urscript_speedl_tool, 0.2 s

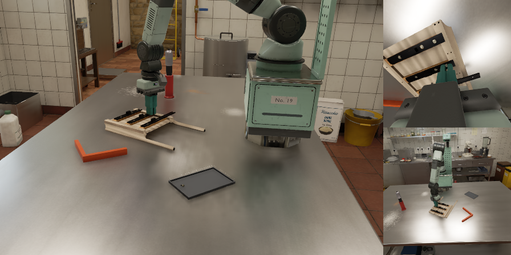R -141 420 1241, -1 100 0, 70 0 71, 5. Camera 469, 1 36 93, 100 -3 0

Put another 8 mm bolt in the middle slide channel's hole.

speedl(in_tool([0.005, -0.003, 0.000, -0.02, 0.02, 0.78]), a=5)
rq_move(241)
